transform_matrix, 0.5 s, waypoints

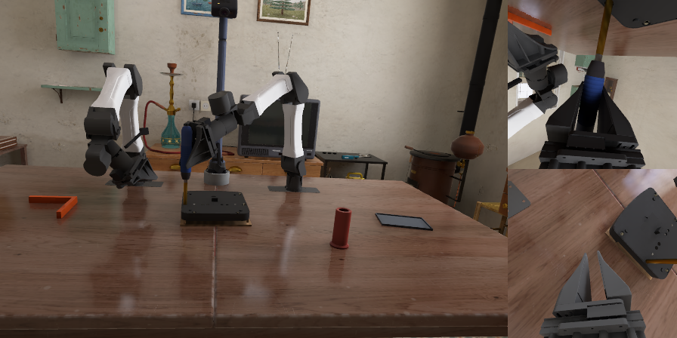R 270 -201 86, -32 58 -75, 52 77 37, 18. L 381 -89 158, 59 -70 -39, 77 64 0, 30. Camera 1360 -9 386, -97 11 -23, 10 99 7
right matrix: -0.796 0.515 -0.317 0.270 0.269 0.771 0.577 -0.201 0.542 0.374 -0.752 0.086; gripper: 0.018
left matrix: -0.254 0.766 0.590 0.381 0.301 0.643 -0.704 -0.089 -0.919 -0.001 -0.394 0.158; gripper: 0.030

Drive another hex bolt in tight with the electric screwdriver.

right matrix: -0.802 0.506 -0.317 0.270 0.265 0.777 0.571 -0.201 0.535 0.374 -0.758 0.086
left matrix: -0.297 0.772 0.562 0.388 0.260 0.631 -0.731 -0.083 -0.919 -0.071 -0.388 0.161; gripper: 0.020
